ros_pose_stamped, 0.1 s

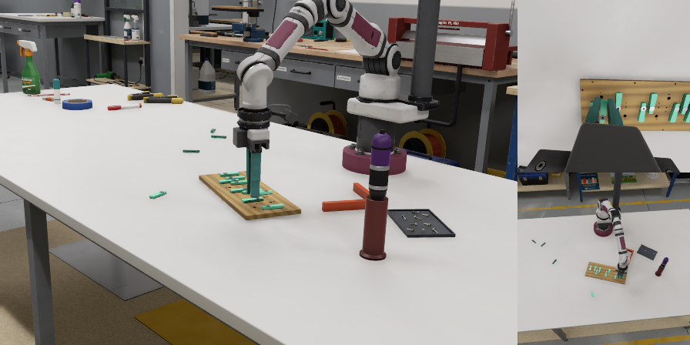R 499 74 810, -3 -2 -100, -38 -93 3, 13. Camera 1346 1030 1213, -64 -71 -27, -75 66 2
pose: {position: {x: 0.4990, y: 0.0739, z: 0.8095}, orientation: {x: 0.981, y: -0.192, z: -0.010, w: 0.012}}
gripper: {position: 0.0128}

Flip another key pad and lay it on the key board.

pose: {position: {x: 0.5049, y: 0.0765, z: 0.7923}, orientation: {x: 0.985, y: -0.173, z: -0.003, w: 0.008}}
gripper: {position: 0.0092}
